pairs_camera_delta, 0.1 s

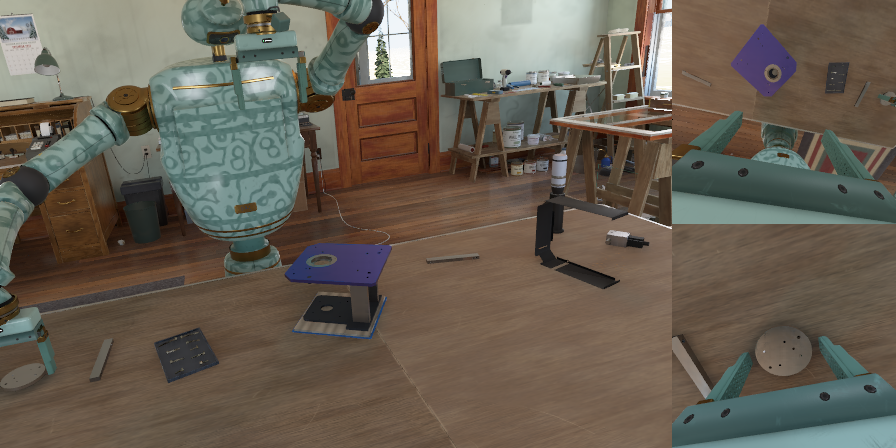R -599 283 901, 9 94 34, -97 17 -20, 93. L -122 -241 918, 9 94 34, -96 17 -22, 110. Base. Camera 537, -9 -94 -34

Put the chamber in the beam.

R: position x=+0 y=+0 z=-1 rotation rx=-0.1 ry=-0.1 rz=+0.0 grip=-40 | L: position x=+0 y=+0 z=+0 | base forward=+0 left=+0 turn_left=+0.0
